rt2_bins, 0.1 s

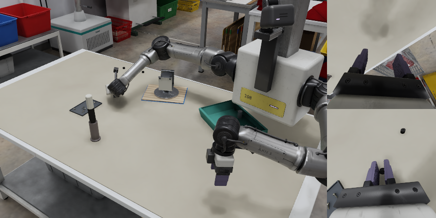R 285 -785 36, -43 -75 -51, -87 50 -1, 15. L 551 109 166, 3 -3 -100, 71 71 0, 64. Base. Camera 1224 510 899, -61 -59 -53, -69 72 -1

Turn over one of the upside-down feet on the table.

0 128 128 126 126 129 128 216 128 128 128 128 128 128 82 128 128 128
